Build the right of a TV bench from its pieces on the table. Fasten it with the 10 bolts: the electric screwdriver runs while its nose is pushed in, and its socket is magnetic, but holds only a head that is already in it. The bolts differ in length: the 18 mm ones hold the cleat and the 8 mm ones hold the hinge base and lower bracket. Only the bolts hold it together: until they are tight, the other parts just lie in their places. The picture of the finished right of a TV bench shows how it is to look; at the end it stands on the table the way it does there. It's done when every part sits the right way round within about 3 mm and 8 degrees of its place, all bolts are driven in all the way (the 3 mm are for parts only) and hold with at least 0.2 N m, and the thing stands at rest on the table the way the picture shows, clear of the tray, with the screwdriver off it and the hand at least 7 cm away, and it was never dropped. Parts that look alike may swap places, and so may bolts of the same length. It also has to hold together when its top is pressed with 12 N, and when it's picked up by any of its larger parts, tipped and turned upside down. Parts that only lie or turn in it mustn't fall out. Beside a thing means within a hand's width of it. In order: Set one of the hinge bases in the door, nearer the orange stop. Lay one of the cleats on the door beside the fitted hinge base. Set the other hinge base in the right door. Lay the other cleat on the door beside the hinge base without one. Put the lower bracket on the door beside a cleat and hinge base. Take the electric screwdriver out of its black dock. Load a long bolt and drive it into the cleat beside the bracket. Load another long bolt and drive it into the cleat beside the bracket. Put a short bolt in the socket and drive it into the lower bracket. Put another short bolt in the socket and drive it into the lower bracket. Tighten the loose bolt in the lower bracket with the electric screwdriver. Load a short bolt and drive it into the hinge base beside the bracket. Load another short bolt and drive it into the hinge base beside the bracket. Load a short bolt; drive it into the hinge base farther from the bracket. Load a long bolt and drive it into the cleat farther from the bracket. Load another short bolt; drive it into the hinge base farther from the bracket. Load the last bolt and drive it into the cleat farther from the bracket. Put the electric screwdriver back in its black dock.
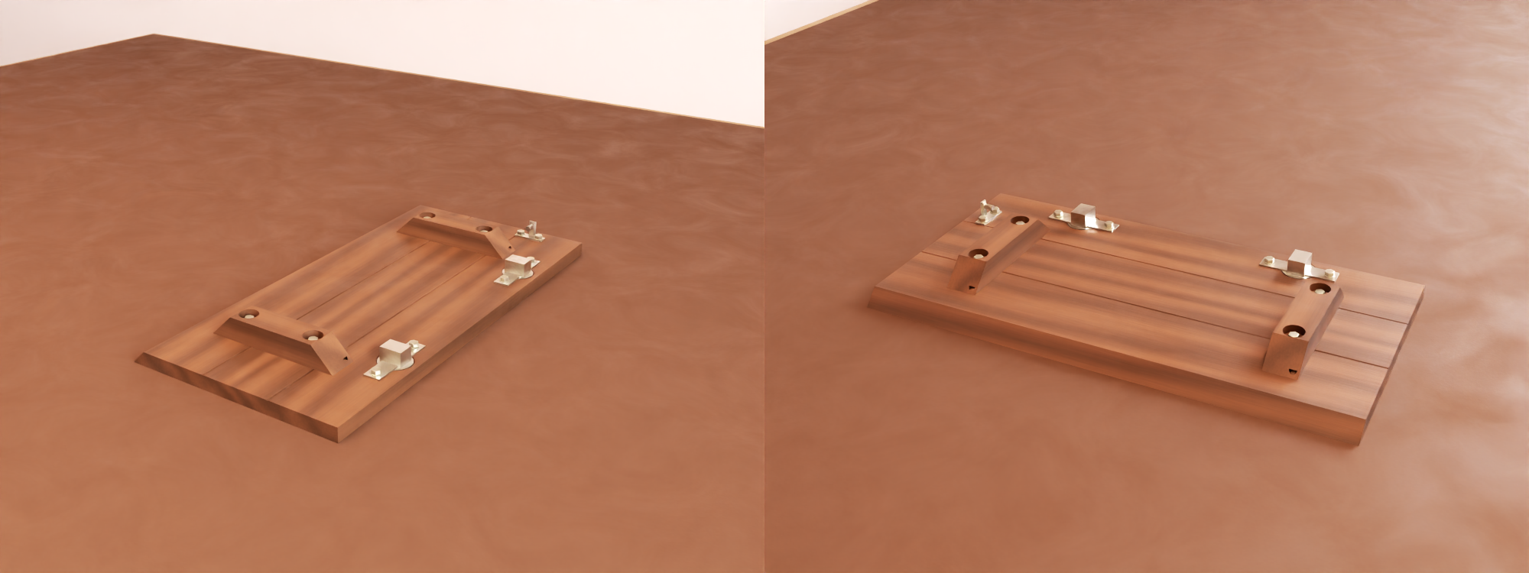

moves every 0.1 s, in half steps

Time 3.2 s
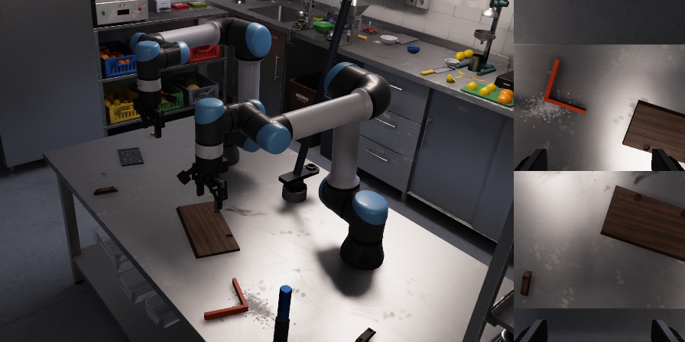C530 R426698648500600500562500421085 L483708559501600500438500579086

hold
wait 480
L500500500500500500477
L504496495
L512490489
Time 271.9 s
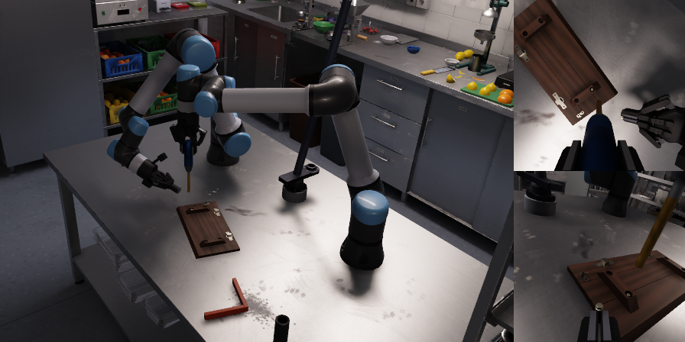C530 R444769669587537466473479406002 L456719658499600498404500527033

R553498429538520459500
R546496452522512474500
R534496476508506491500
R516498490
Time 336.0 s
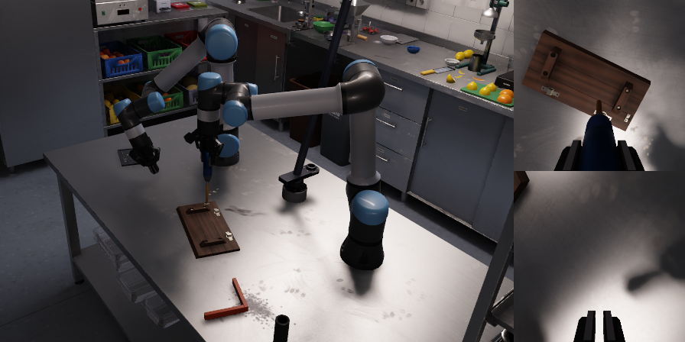C530 R413772714543589482415546524015 L475720643499600499428500570033

R436500590539562513500
R432500592538566514485
R433498590534568516500
R432498592533568517500
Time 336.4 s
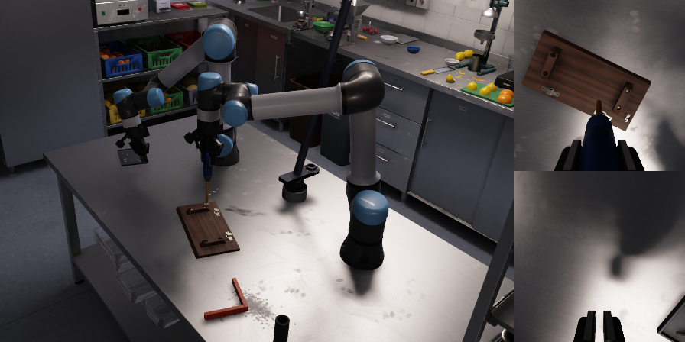C530 R399772734526596488436526572007 L475720643499600499428500570033

R432498592528570519500
R433500590526570519500
R436500590521570521500
R441504581519564521500
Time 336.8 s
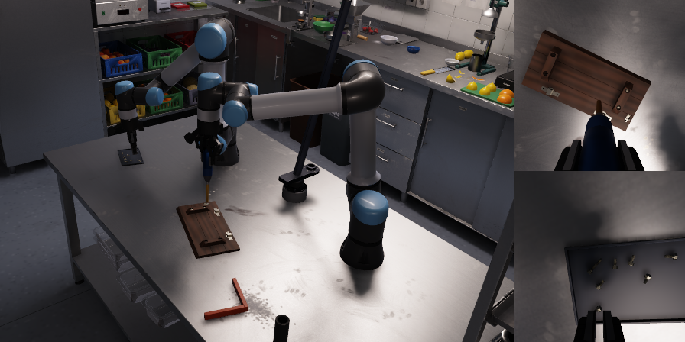C530 R386772751510599495474508596007 L475720643499600499428500570033

R455514564514550517500
R472524542508532512500
R487526521 L500498500
R496520505
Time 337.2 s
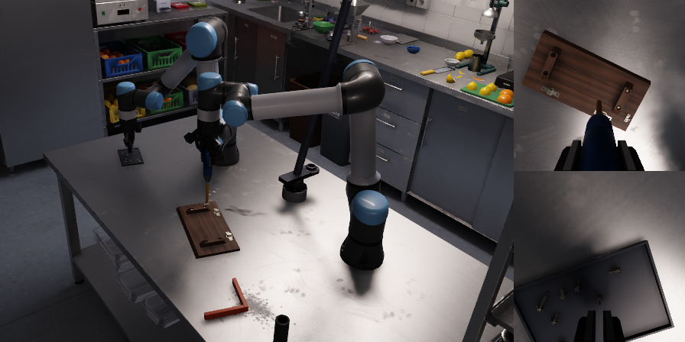C530 R379776760501600499500501600007 L475720643499600499428500570033

R498510499502500501500
hold
R500500500
hold
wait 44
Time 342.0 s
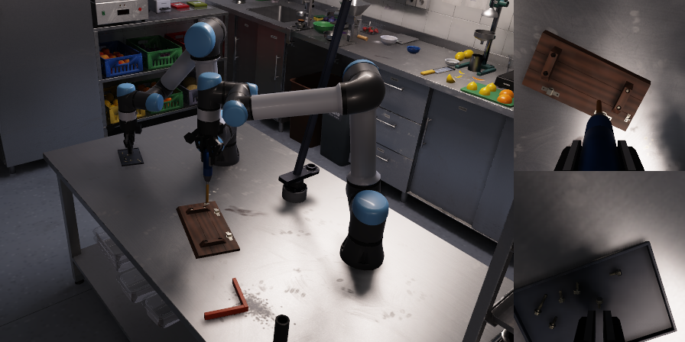C530 R379777760500600500500500600007 L475720643499600499428500570033

R500500500500502500500
hold
hold
R500502500
R500504500
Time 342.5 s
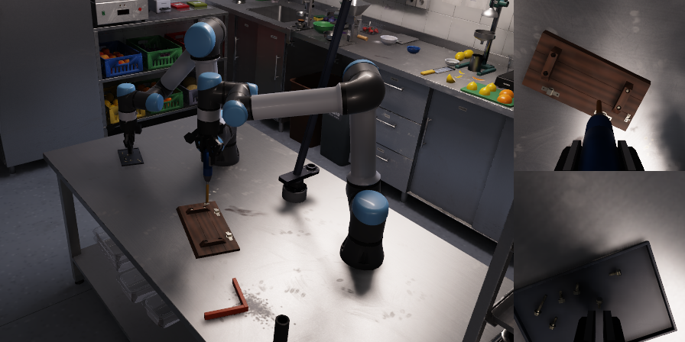C530 R379777760500600500501500600007 L475720643499600499428500570033

R500506500
R500506500
R500506500
R500506500
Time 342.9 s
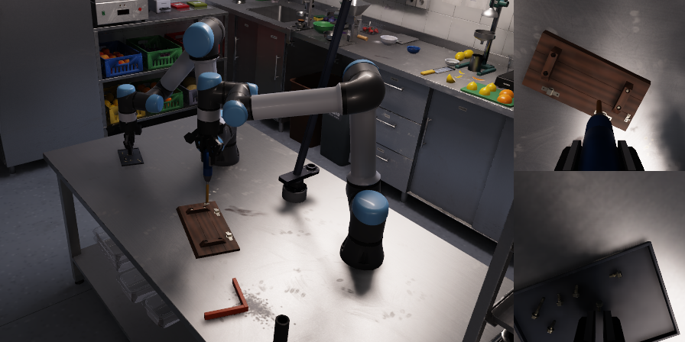C530 R379779760500600500501500600007 L475720643499600499428500570033

R500506500
R500504500
R500504500
hold
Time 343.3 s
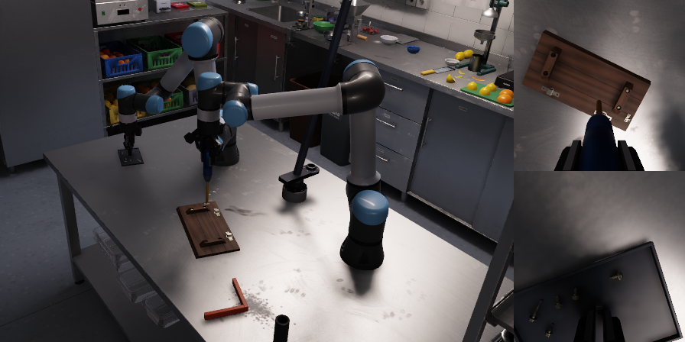C530 R379780760500600500501500600007 L475720643499600499428500570033

R500504500
hold
hold
R500502500
R500504500
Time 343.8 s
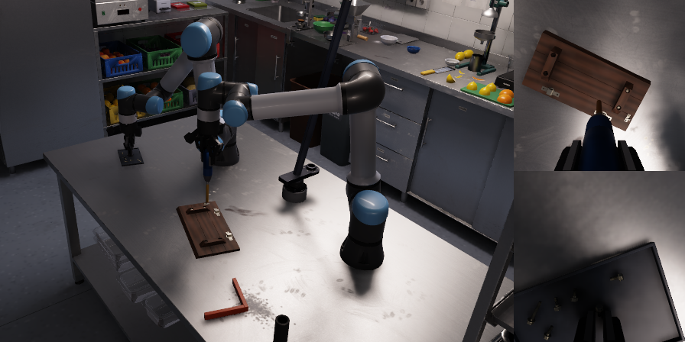C530 R379780760500600500501500600007 L475720643499600499428500570033

R500504500
R500500500
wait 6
R500500500500500500495
hold
hold
